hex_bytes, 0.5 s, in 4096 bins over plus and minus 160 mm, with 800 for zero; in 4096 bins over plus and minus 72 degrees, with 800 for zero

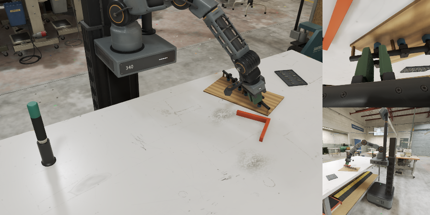R 381 676 1048, 36 92 13, -36 0 93, 13. Base. Camera 732, 0 57 82, 100 1 0

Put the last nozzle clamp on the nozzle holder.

85180B85C800800800FFB800800800
